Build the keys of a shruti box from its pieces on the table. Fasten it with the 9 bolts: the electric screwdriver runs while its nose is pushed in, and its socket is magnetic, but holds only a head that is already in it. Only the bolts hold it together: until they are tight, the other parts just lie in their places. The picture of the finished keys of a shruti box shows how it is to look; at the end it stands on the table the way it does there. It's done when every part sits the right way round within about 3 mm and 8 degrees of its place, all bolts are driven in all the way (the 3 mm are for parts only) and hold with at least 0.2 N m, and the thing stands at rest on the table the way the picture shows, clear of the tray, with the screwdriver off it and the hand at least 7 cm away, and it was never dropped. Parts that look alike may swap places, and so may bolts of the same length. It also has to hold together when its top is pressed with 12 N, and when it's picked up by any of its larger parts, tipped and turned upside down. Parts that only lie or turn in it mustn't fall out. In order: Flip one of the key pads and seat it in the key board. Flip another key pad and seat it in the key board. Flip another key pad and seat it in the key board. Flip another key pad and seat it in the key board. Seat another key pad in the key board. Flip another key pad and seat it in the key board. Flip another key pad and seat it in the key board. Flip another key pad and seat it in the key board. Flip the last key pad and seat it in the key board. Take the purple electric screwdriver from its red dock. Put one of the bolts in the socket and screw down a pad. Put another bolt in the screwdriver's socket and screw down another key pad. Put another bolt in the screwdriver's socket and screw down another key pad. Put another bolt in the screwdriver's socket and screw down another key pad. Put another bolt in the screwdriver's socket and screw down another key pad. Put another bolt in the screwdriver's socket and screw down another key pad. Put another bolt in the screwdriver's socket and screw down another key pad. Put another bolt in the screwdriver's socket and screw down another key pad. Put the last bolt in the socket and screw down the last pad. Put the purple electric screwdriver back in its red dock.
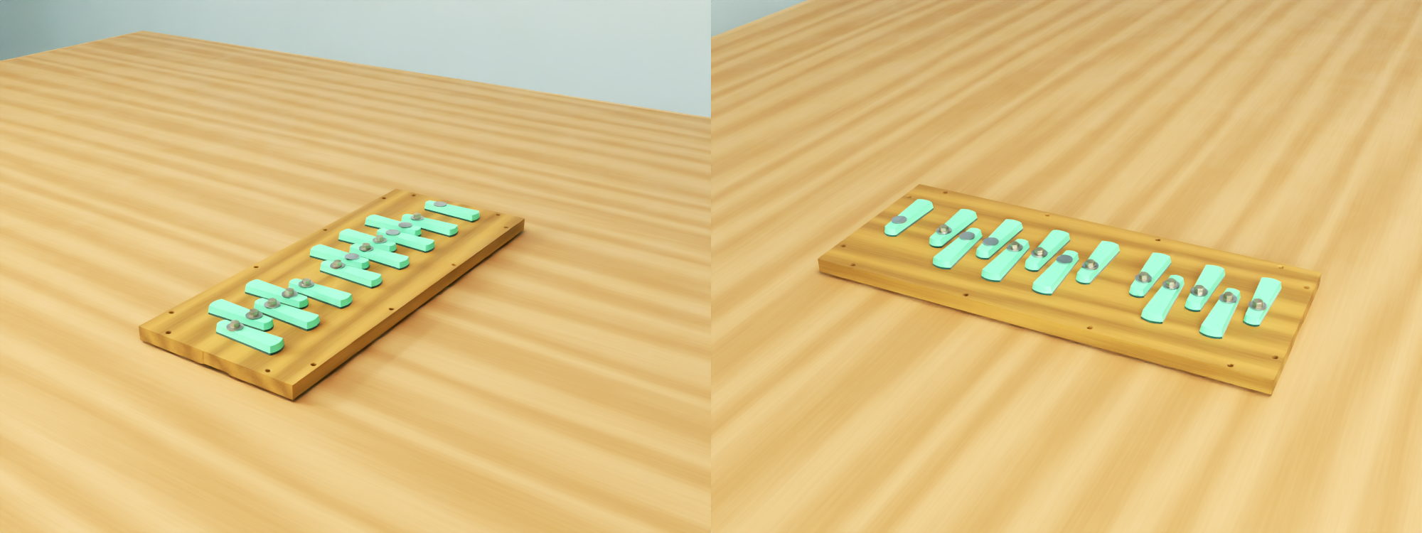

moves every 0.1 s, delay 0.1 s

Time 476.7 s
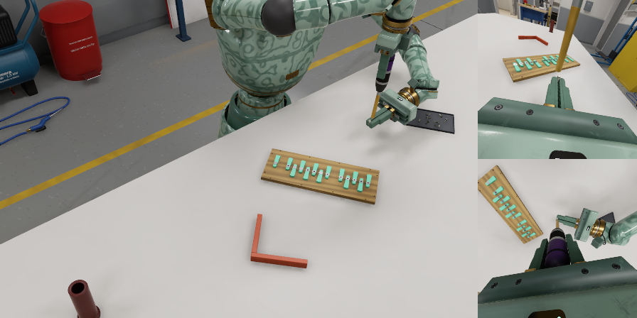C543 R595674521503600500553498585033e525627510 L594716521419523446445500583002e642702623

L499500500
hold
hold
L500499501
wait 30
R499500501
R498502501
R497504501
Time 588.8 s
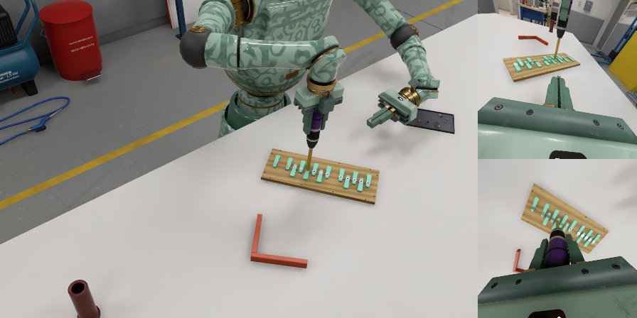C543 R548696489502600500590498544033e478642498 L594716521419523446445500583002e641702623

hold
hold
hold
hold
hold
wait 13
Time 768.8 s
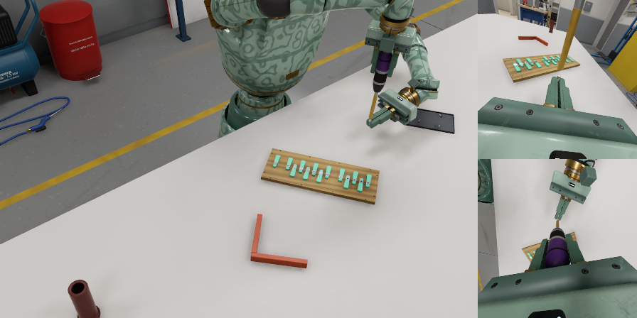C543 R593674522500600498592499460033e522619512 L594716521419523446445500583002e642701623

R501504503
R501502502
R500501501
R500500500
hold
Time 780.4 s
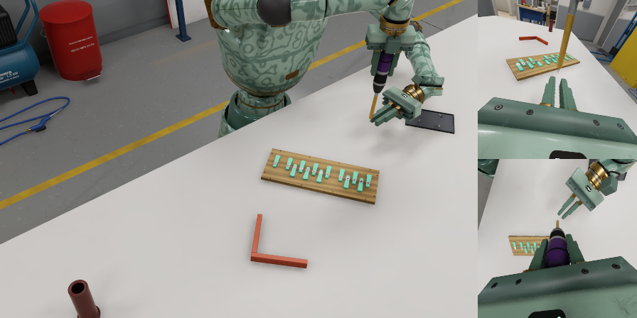C543 R592673520502600498600498493033e521621511 L599715524419526447448509585010e645699626

R485502471500509500500 L514501507483508480503
R483508465500511500500e482511488 L515502506481510477496
R482511463500512500500 L515502506480512475500e504494500
R481513461500512500500 L514503505480514475500
R479511461499512500500 L514501506480515476500
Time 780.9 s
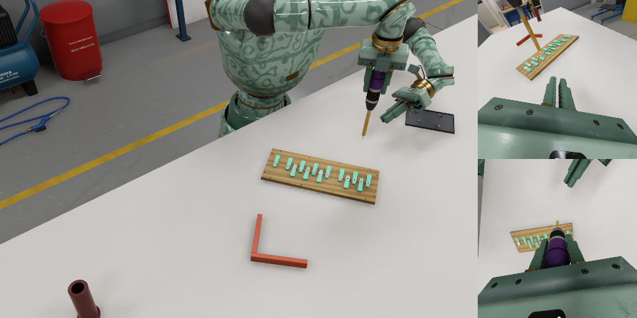C543 R585677504501600499597498476033e514625506 L607716527423540450473551582007e647698627

R478516461499513500500 L513504507481516476500
R482515464500512500500 L515503505481516476500
R485515470500510500500 L515502505482518477500
R489514479499507500500 L515501506483519478500
R492513486499504500500 L515501506483520478500
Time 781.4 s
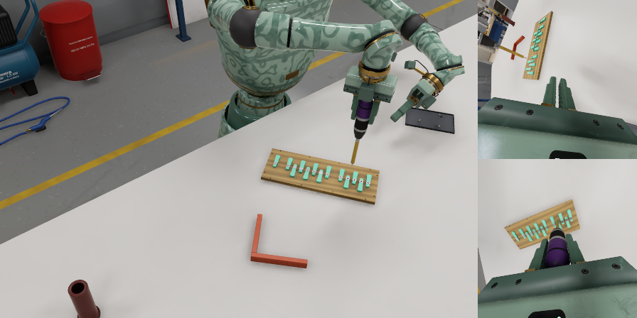C543 R576686485501600498590498456033e506631501 L615718531430557457530578556007e649693626

R496510493500502500500 L515502506483521478500
R498506498 L514502505484522479500
R499503501 L514502505485523479500
L514501506486523479500
R500498501 L514500506487524480500
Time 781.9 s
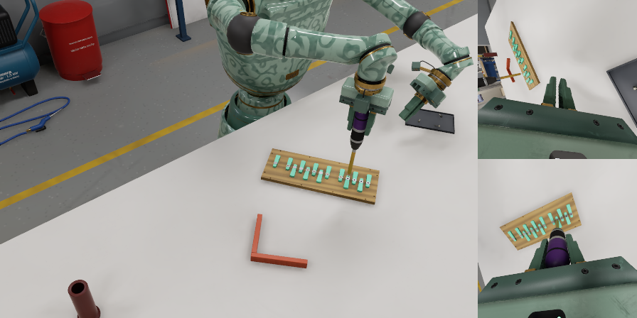C543 R575690483501600498589498454033e505634500 L622720533439570464570569516007e649691624

L515500506487525481500
L515501507488527482500
L515501507489527482500
L515501507490528482500
L516501506491529483500
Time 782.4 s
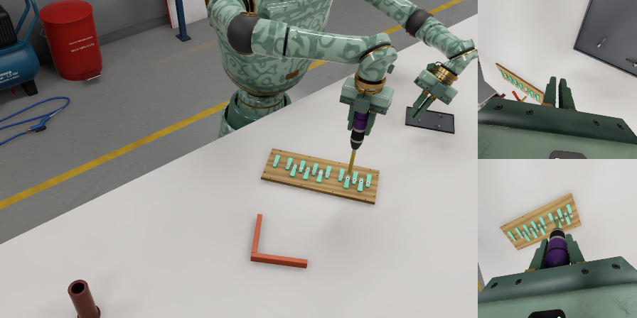C543 R575690483501600498589498454033e505634500 L630721537450583474585540465007e650688622

L516501506492529484500
L515501507492529485500
L515501507493530485500
L516501507494531485500
L515501507495532486500
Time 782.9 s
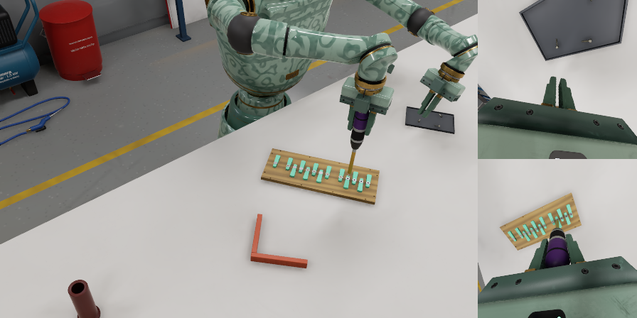C543 R575690483501600498589498454033e505634500 L640722541466593486555508417007e650685619

L515501507496532487500
L515500507498532488500
L516500506499532489500
L516501506499532490500
L515501506500532490500e496503495
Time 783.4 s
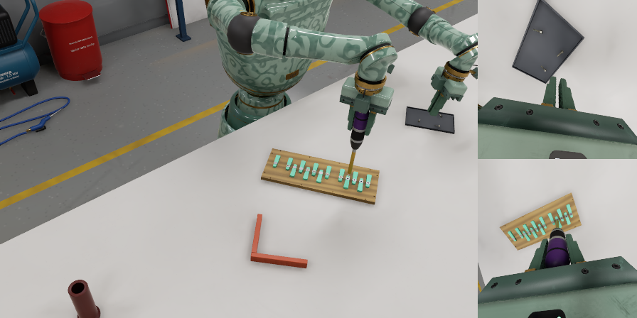C543 R575690483501600498589498454033e505634500 L648723544480598497504498400007e650684616

L513504506501528491500
L510508505501523493500
L507512503501515495500
L504515502500508497500
L502513501500504499500
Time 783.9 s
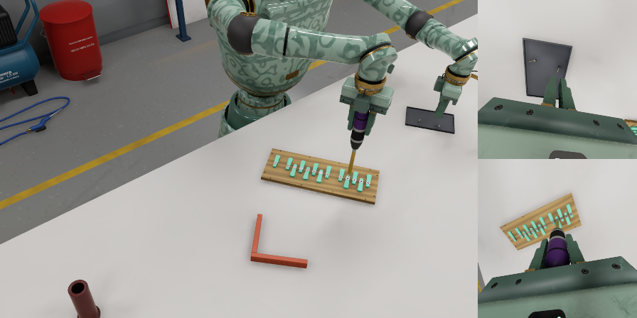C543 R575690483501600498589498454033e505634500 L654727546492600504464501407007e648686614

L501508501
L499503500
L499501500
hold
hold
hold
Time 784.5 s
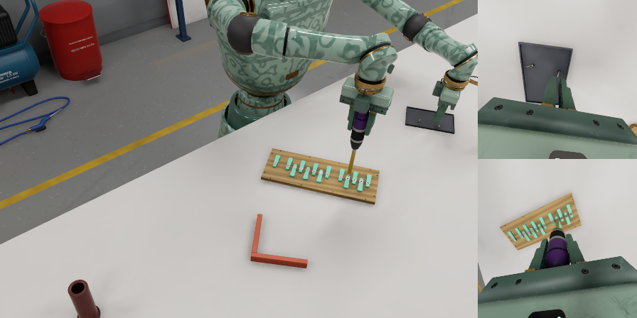C543 R575690483501600498589498454033e505634500 L655731546493600504461501408007e646688614

hold
hold
hold
hold
hold
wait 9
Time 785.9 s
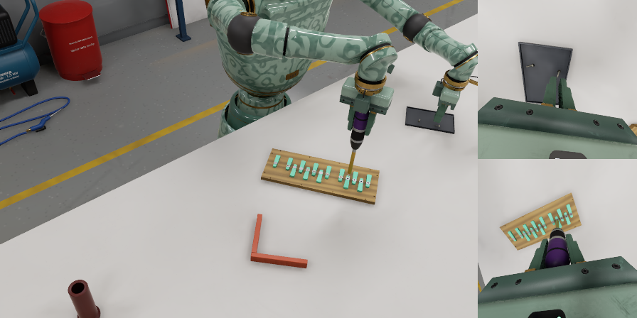C543 R575690483501600498589498454033e505634500 L655731546493600504462501408007e646689614

hold
hold
hold
hold
hold
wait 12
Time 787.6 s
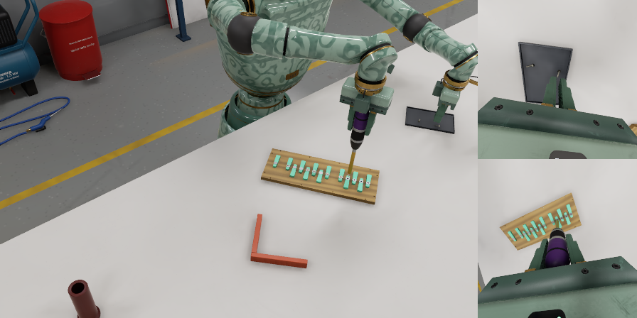C543 R575690483501600498589498454033e505634500 L655731546493600504462501408007e646689614

hold
hold
hold
hold
hold
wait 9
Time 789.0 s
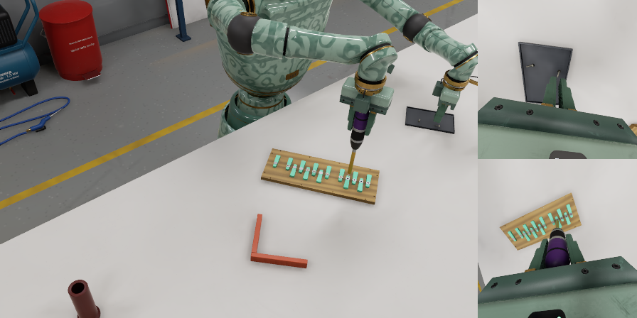C543 R575690483501600498589498454033e505634500 L655731546493600504462501408007e646689614

hold
hold
hold
hold
hold
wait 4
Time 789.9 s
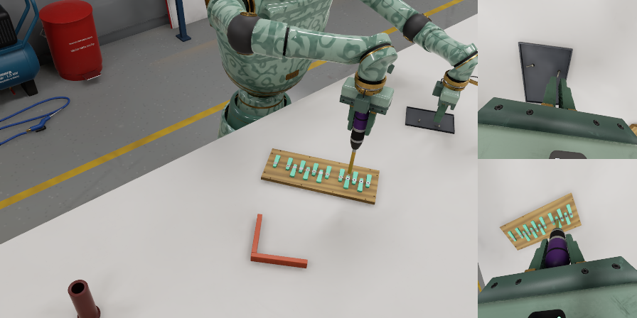C543 R575690483501600498589498454033e505634500 L655731546493600504462501408007e646689614

hold
hold
hold
hold
hold
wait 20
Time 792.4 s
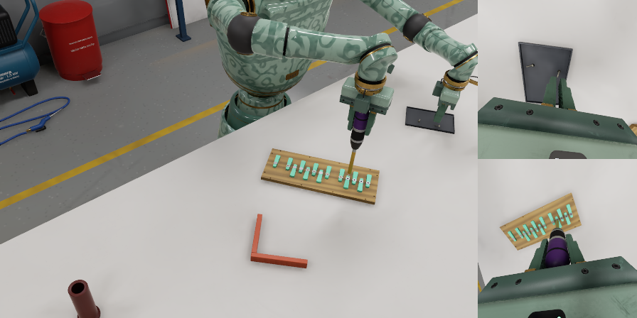C543 R575690483501600498589498454033e505634500 L655731546493600504462501408007e646689614

hold
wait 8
R499499501 L499501501
R499500501 L499504501
R499502501 L500507501500501500500
R499502501 L500510501500502500500
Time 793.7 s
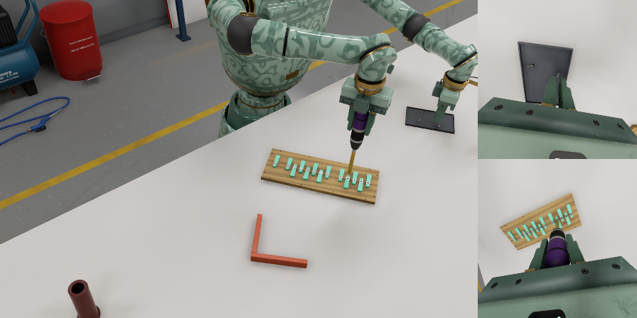C543 R575691483501600498589498454033e505634500 L655732546493600504461501408007e646689614

R499502500 L500509501
L499507501
R500500501 L500505500
L500504500
R500500501 L500502500
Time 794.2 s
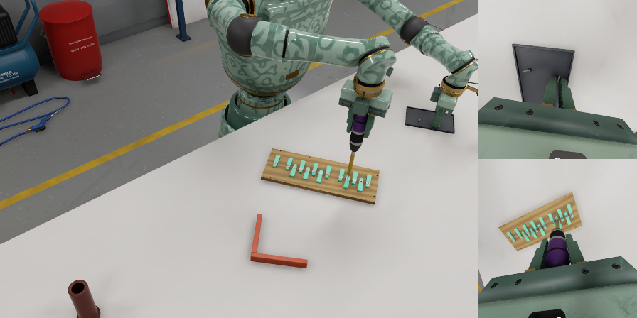C543 R575692483501600498589498454033e505635500 L655737546493600505460501408007e644691614

R500500500 L499501501
hold
R500499500
hold
L499501501500501500493
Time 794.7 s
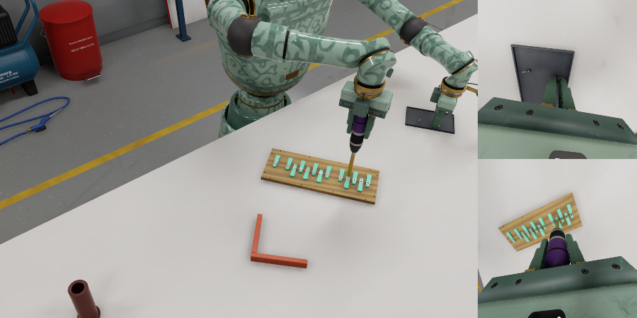C543 R575693482501600498589498454033e505635500 L655737546493600504460501408007e645692614

hold
hold
hold
hold
hold
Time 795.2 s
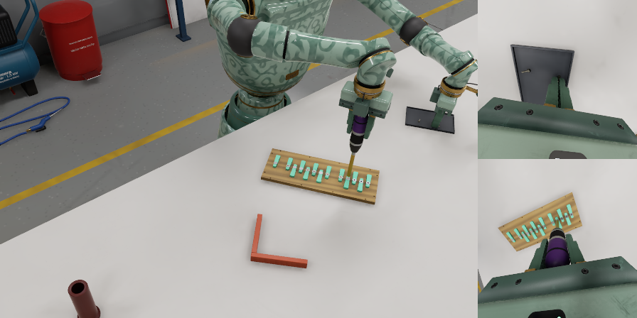C543 R575693482501600498589498454033e505635500 L655737546493600504459501409002e645692614

hold
hold
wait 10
R499500501
R499502501
R499503501
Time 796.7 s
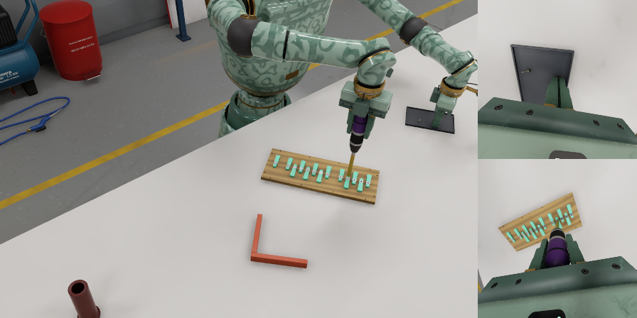C543 R574693483501600498589498454033e505635500 L655737546493600504459501409002e645692614

R500503501
hold
hold
hold
hold
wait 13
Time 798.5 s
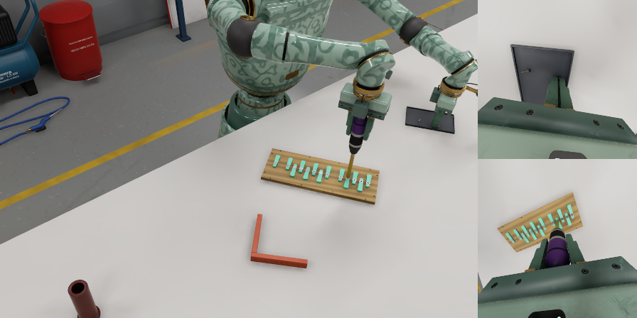C543 R574694483501600498589498454033e505636500 L655737546493600504459501409002e644692614

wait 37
R500501501
R500502501
R500503500
R500503500
L500501500
hold
hold
